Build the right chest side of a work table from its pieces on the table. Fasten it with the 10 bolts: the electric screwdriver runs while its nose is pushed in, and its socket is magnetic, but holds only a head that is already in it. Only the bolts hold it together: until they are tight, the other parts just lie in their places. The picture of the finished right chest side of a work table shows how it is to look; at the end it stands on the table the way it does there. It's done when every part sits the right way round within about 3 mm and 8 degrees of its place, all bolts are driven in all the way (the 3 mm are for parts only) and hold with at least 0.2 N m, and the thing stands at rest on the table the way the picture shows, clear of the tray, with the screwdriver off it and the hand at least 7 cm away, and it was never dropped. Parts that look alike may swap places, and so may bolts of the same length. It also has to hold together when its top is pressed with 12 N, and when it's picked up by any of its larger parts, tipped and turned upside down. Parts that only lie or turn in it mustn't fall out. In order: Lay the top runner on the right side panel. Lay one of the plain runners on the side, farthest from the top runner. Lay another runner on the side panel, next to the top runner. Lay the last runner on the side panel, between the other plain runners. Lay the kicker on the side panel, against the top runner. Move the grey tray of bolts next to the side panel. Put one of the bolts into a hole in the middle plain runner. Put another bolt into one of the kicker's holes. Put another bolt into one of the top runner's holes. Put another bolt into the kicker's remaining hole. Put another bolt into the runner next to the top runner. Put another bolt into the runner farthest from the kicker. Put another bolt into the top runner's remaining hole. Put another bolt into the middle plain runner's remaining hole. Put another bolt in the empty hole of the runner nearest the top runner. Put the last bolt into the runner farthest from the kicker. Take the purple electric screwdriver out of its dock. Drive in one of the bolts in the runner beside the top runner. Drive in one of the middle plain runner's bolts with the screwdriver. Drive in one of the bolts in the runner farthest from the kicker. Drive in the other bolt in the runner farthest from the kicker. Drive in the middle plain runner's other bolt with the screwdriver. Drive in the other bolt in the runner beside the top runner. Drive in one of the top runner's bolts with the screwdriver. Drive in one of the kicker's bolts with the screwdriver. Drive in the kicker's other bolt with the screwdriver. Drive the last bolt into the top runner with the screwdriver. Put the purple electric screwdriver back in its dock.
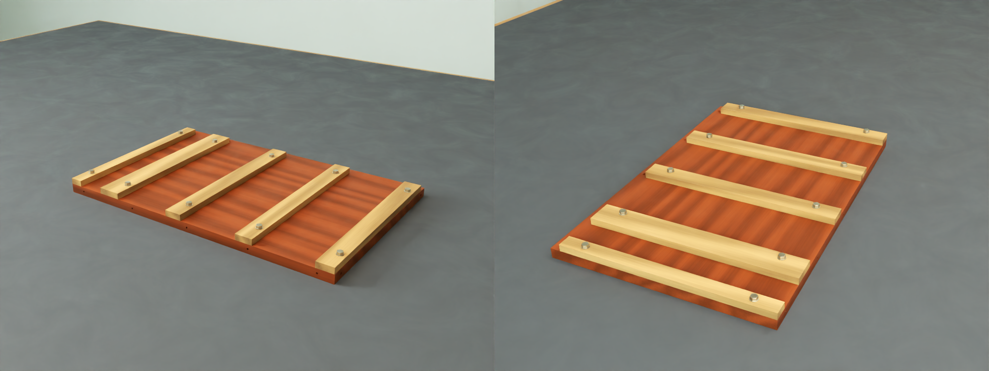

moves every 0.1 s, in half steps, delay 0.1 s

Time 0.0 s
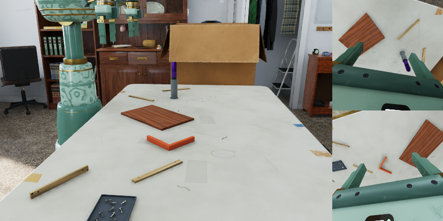C518 R448525529501600499513501599110e381445523 L462524632502600501511498599110e423477691

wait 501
R501506508500496500500 L503508518500506500500
R505516517500490500500 L507520545500516500500
R509526529500484500500 L513530568500524500500
R513532538500480500500 L515534580500528500500
R515538542500476500500 L518538586500528500500
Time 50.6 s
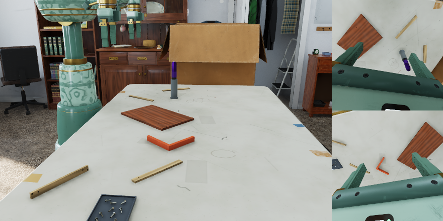C518 R449528532500600499506501600110e382448525 L464527641502600501522498598110e423479699

R514540540500476500500 L519538585500530500500
R514542540499476498500 L518538586500530500500
R515540542499476498500 L516536586500530500500
R515538542500476500500 L514538587500530500500
R515538542500476500500 L516538586500530500500
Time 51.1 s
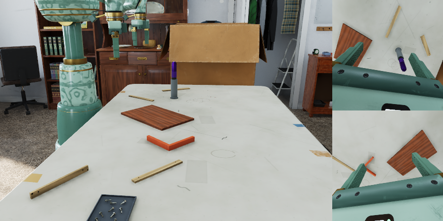C518 R453539543501600499484501599110e387458532 L469538664502600501548498588110e424479719

R515540542499476498500 L518540586500530500500
R512540540499476498500 L518540586500530500500
R512540540500476500500 L518538586500530500500
R515538543500478500500 L518536588500530500500
R517536543500478500500 L519536589500530500500
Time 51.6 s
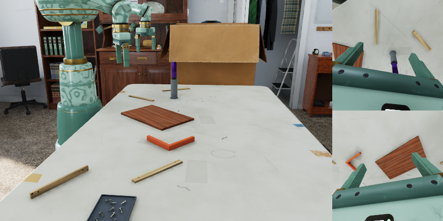C518 R457551554501600500461501592110e394466541 L475549687502600500571499570110e424476735

R513536538499478498500 L518536588500530500500
R514532533499480498500 L519534583499528498500
R510528530500482500500 L518532577501528497500
R508524525500484500500 L514530566502524499500
R506522521500488500500 L510524552500518500500
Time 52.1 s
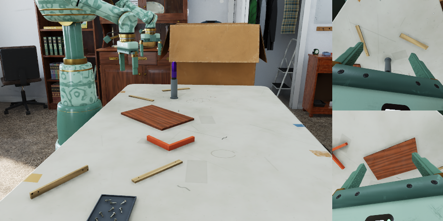C518 R461560563501600500444501583110e400471550 L481558709502600499587499548110e425472743

R505514513499492498500 L506514532500512500500
hold
R498500501 L499500503
hold
hold
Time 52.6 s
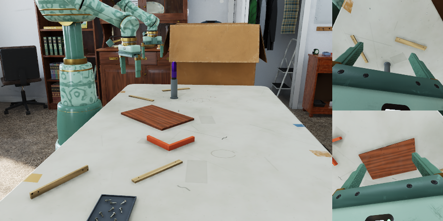C518 R463563566501600499439501579110e402472554 L483562717502600499592499540110e426471744

hold
hold
hold
Re498506496
hold
Re497512493 Le499508513
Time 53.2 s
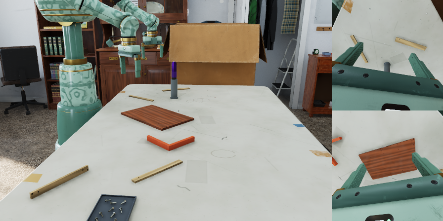C518 R462563566501600499439501579110e402472553 L482562717502600499592499540110e426472744

L500498500
Re495514489 Le497514514
Re497516488
Re495518487 Le498518516
Re497516486 Le498516516
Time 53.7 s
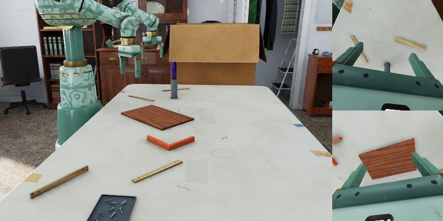C518 R462563567501600499439501579110e400476551 L482562717502600499592499540110e425475747

R500498500e497518488 Le497518514
Re497520488 L500498500e498518516
Re497520486 Le498520516
Re497522486 Le498522516
Re497524486 Le499522518
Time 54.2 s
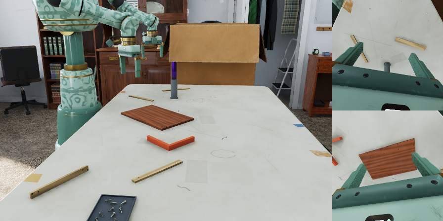C518 R463563566502600499439501579110e399481547 L482562717502600500592499540110e425479751

Re498524484 Le500522517
Re498524484 Le500524517
R500498500e500526485 Le500526517
Re500528485 Le500526517
Re500528485 Le503526518
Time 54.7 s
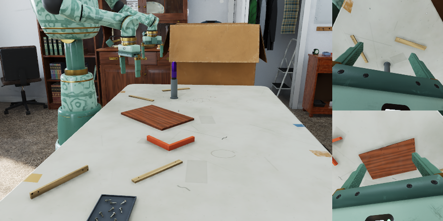C518 R463563567502600499439502579110e398487543 L482562717502600499592498540110e425486756

Re502528484 Le503526518
Re502528484 Le504528516
R500500500501500502500e502528484 Le504528516
Re504528483 Le505528517
Re504528483 Le507528517
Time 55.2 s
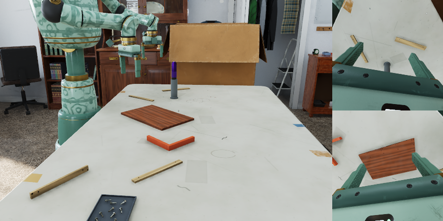C518 R463563566501600500439501579110e398495538 L482562717502600499592498540110e426493760

Re504528483 L500498500500500500500e507528517
R500498500e506528483 L500498500e509528516
Re507528484 Le509528516
Re507528484 Le510528513
Re508528484 Le512528514
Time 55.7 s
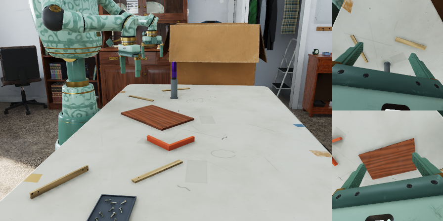C518 R463563567501600500439501579110e399502534 L482562717502600499592498540110e428501765

Re508528484 Le512528514
Re510528483 Le512528514
Re510526483 Le514528514
Re512526482 Le514526514
Re512526482 Le516526513
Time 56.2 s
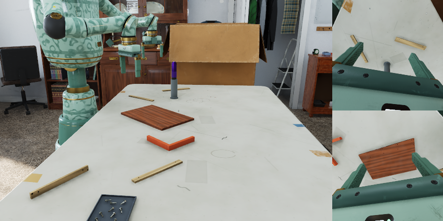C518 R463563567501600500439501579110e401509530 L482562717502600499592498540110e431508768

Re513524484 Le516524513
Re513522484 Le516524513
Re513522484 Le515524511
Re514522486 Le515522511
Re512520487 Le515520509
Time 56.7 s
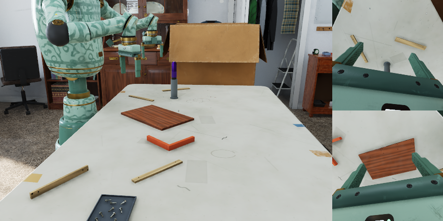C518 R462563567501600500439501579110e404515526 L482562717502600499592498540110e434514771

Re513518488 Le515520509
Re511516489 Le514518507
R500502500500500500500e511516491 L500502500e511516506
Re510516492 Le511516506
Re510514492 Le511516506
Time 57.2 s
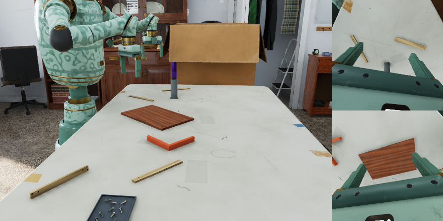C518 R463563566501600500439501579110e408520523 L482562717502600499592498540110e438519773

Re510514492 Le510514504
hold
Re509512494 Le510512504
Re510514494 Le510516504
hold
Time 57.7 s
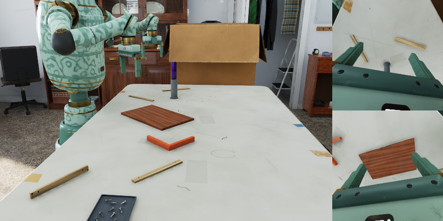C518 R462563567501600500439501579110e410523521 L482562717502600499592498540110e440522774

Re509508494 L500500500e508508503
hold
Re507510495 L498502501e508510503
hold
R498504501
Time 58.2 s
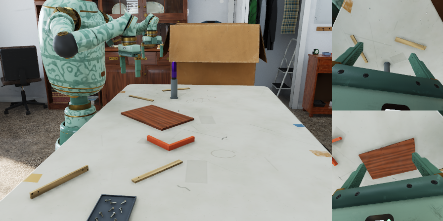C518 R462563567501600500439501579110e412526519 L482562717502600499592498540110e442525775

Le504506500
hold
L500502500
hold
hold
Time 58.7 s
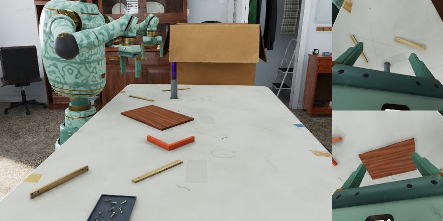C518 R463563567501600500439501579110e413527519 L483562717502600499592498540110e443526775

hold
R500500500
hold
hold
hold
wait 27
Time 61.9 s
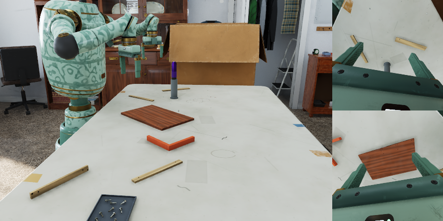C518 R462563567501600500439501579110e413527519 L482562717502600499592499540110e443526775

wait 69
L502502499500498500460
L512514504500482500460
L525530507500466500460
L533542508500452500477
L540546508500444500500
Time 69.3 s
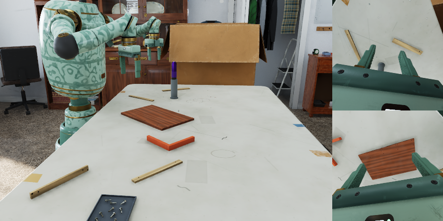C518 R462563567501600500439501579110e413527519 L486567718502600500583499555047e444527774

L541550509500442500500
L542550509499442498500
L543550511499442498500e509530485
L543550511501440497500
L542550509501440497500
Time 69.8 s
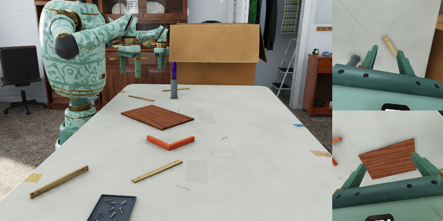C518 R462564567501600500439501579110e413527519 L497581720501600500542499591047e446534771

L541546509499442498500
L539548510499442498500
L541548511499442498500
L541552509499444498500
L535554507501450497500
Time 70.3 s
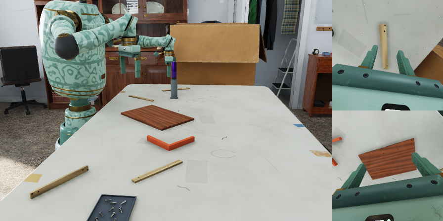C518 R462563567501600500439501579110e413527519 L507594723500600501489499599047e449540765

L524552505502468499500
L510544504500484500500
L503526501499494498500
hold
hold
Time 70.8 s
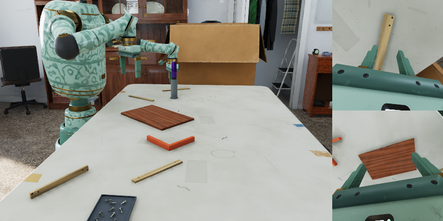C518 R463563567501600500439501579110e413527519 L512605724500600501468499595047e451545760

L500500500
hold
hold
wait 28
L499502498500500500492
L499514492
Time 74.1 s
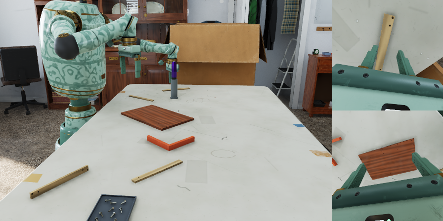C518 R462563567501600500439501579110e413527519 L512605724501600501468499595047e451545760

L501528487500498500500
L501534487
L501530491
L500524494
L499518498
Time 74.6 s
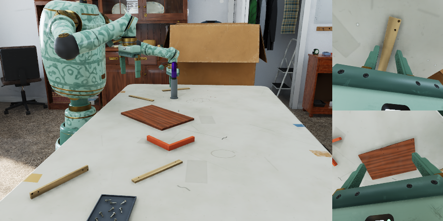C518 R462563567501600500439501579110e413527519 L512613721500600502467499595039e451549757

L500514500
L500508500502500499461
hold
L500500500
hold
